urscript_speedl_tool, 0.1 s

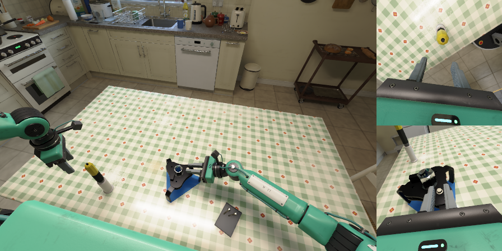R 8 690 384, -90 36 25, 27 2 96, 19. L -432 525 311, 0 100 -1, 49 -1 -87, 52. Head 14 46. Camera 801, 0 72 69, 100 0 0

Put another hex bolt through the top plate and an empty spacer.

speedl(in_tool([0.064, -0.005, -0.043, 0.00, 0.00, 0.00]), a=5) # right
rq_move(210) # right
speedl(in_tool([0.000, 0.000, 0.000, 0.00, 0.00, 0.00]), a=5) # left
rq_move(134) # left
set_head([0.00, 0.00])
